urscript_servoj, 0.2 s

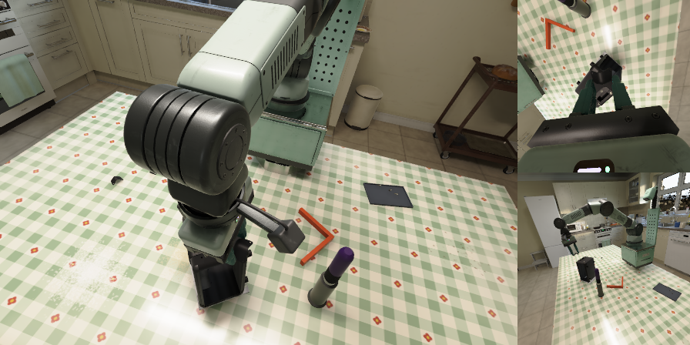R joints -13 51 -23 59 22 85 85, 577 10 305, -19 9 -98, 98 -5 -20, 31. Camera 764 76 651, -70 -14 -70, -28 95 9
servoj([-0.2244, 0.8876, -0.4060, 1.0367, 0.3853, 1.4789, 1.4827])
rq_move(170)

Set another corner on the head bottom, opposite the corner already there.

servoj([-0.1007, 0.9273, -0.4036, 1.0222, 0.4811, 1.5601, 1.5832])
rq_move(179)
